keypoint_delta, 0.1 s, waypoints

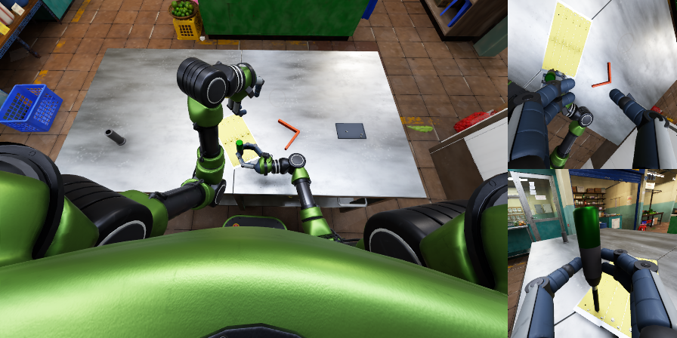R -52 684 348, -84 -1 54, 54 1 84, 23, tips 0 -21 145, 12 19 146, -12 19 146. L -16 448 404, 15 93 35, 71 -34 61, 50, tips 0 34 145, 12 -33 146, -12 -33 146. Base. Camera 1577, 0 93 36, 100 0 0

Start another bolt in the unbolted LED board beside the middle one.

R500497500509503513493502488t500522491i500482493m500484494 L501500500503499503497502498t500500500i500500500m500501500 B500500500
